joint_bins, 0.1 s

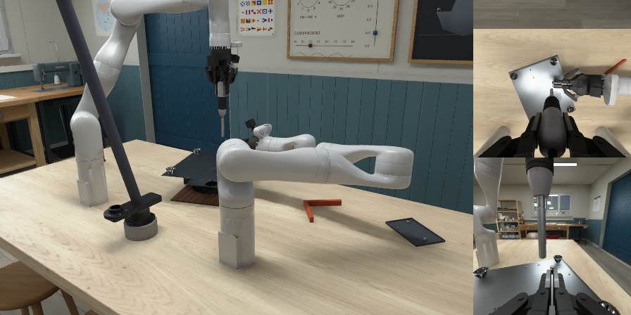R joints -45 97 -79 119 10 14 93, 430 -22 188, 0 100 -9, 100 0 0, 2. L joints 25 27 -33 60 14 97 -53, 415 3 393, 0 0 -100, 0 -100 0, 31. Camera -679 -907 599, 75 58 -31, 61 -79 -2

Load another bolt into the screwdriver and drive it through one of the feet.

128 128 128 128 128 128 128 3 128 129 128 128 128 128 128 64
